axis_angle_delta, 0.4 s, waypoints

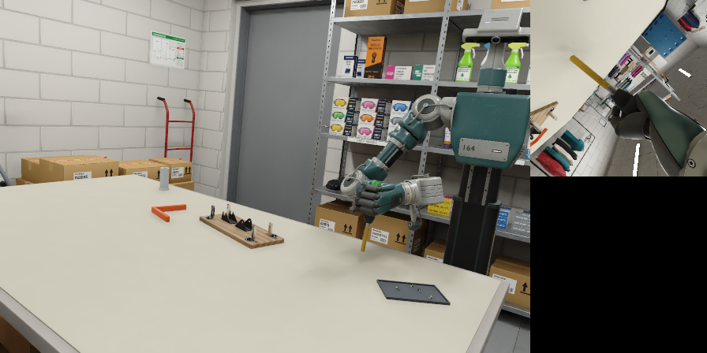R 487 -223 187, 24 -97 -3, 95 24 -20, 0, tips 35 64 102, 20 38 67, 5 37 67, -10 33 63, -22 31 60. Base. Camera 1482 225 420, -79 -58 -18, -60 79 9

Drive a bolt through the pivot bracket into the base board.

position: 1.8 15.4 -2.4; rotation: 0.45 -0.23 0.86 6.7; gripper: 0.0; thumb: -0.1 0.0 0.0; index: 0.1 0.8 -1.0; middle: -0.1 0.8 -0.7; ring: -0.1 0.9 -0.8; little: 0.0 0.9 -1.2
base: 0.0 0.0 0.0
